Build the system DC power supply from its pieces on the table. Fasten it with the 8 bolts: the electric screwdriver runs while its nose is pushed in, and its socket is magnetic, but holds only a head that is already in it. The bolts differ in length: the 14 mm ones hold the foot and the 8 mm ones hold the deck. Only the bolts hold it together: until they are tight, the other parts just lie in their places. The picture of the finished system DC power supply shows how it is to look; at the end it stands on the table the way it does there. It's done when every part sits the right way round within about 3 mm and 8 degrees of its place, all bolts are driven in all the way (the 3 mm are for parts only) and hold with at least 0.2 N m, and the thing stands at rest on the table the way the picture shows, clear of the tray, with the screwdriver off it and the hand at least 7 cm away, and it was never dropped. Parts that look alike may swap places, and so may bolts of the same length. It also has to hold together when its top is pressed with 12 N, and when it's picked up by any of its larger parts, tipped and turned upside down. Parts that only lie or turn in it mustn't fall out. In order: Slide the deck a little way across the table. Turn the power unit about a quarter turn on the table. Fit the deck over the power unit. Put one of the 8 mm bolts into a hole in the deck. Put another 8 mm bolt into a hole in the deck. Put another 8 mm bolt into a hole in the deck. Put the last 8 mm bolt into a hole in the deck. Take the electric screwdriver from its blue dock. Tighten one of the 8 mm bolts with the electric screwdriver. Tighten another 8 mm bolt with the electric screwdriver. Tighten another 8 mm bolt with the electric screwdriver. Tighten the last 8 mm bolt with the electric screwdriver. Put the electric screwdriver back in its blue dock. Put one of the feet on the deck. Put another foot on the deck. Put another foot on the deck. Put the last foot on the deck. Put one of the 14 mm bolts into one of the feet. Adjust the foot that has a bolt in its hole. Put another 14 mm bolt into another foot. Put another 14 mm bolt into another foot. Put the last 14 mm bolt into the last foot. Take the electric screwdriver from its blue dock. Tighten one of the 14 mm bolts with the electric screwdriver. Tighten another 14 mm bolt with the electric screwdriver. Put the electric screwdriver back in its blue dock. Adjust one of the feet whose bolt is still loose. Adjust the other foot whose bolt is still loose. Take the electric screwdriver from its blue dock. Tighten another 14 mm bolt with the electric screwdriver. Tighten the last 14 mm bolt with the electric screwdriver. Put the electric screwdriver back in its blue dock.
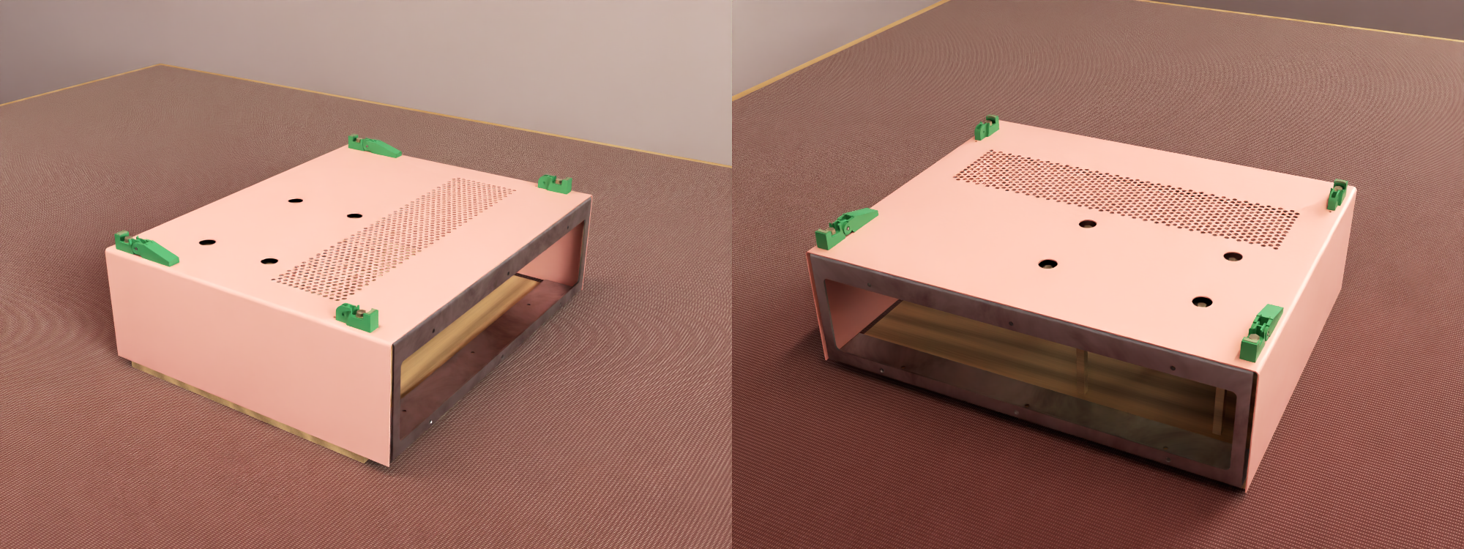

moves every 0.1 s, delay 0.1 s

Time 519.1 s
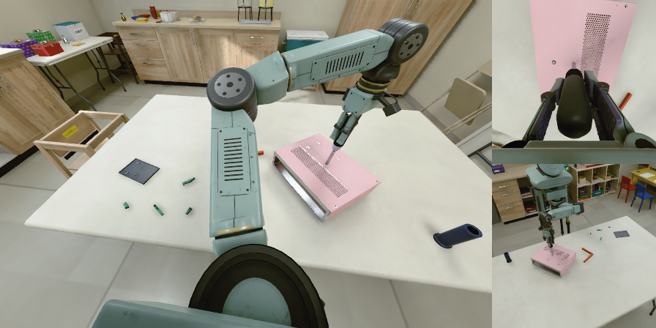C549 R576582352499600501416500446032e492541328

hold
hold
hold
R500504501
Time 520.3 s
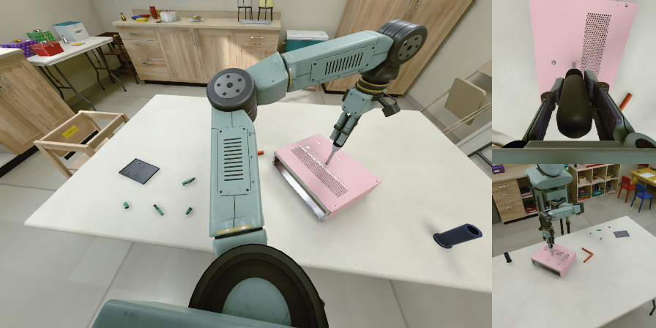C549 R576583352499600501416500446032e492542328

hold
R500504500
hold
hold
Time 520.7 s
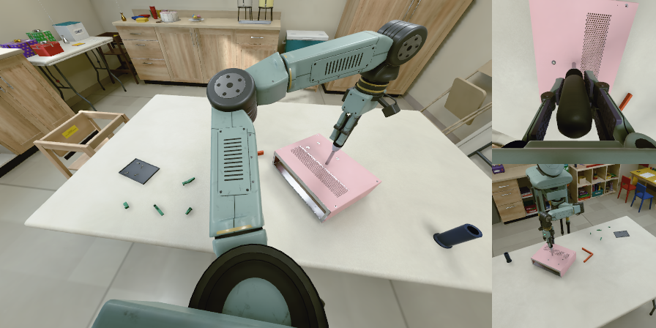C549 R576583352499600501416500446032e492542328

hold
R501504500
hold
hold
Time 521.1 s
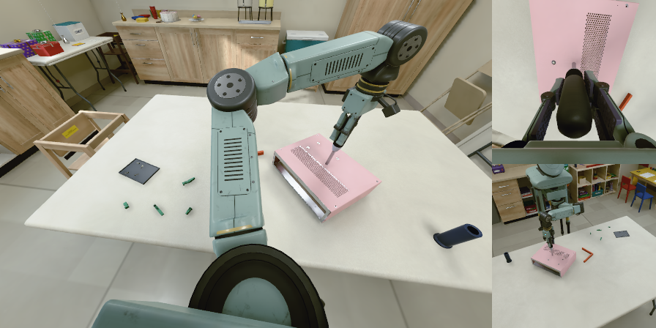C549 R576583352499600501416499446032e492542328

hold
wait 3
Re499509504
hold
hold
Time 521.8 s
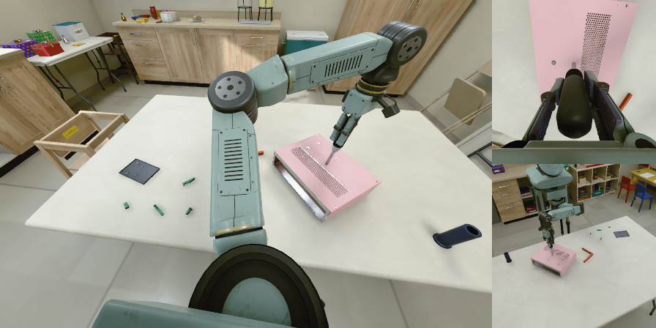C549 R576583352499600501416499446032e492544329

hold
hold
hold
hold
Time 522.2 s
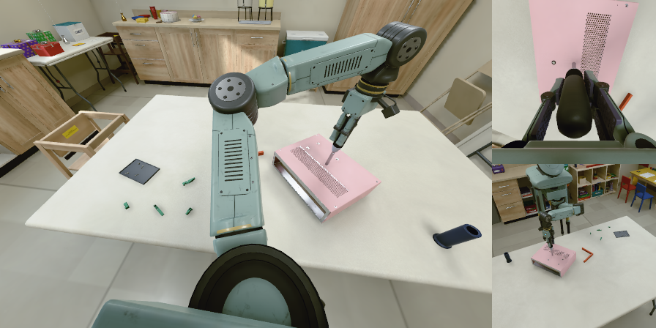C549 R576583352499600501416499446032e492544329

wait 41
R500500500
R500494501
R499488502500499500500
R498481503500497500500
R492482513500493500500
